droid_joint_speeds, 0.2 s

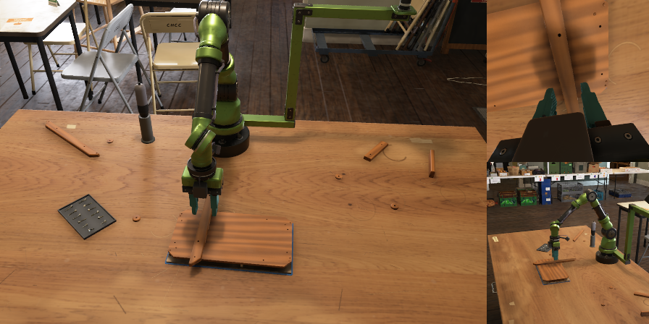R joints 0 25 -2 110 -13 54 -14, 396 -14 71, 0 0 -100, -5 -100 0, 41. Camera 1166 121 830, -79 -4 -61, -6 100 1

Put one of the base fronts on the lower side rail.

[0.00, 0.09, 0.01, 0.03, 0.04, -0.14, 0.04, 0.57]
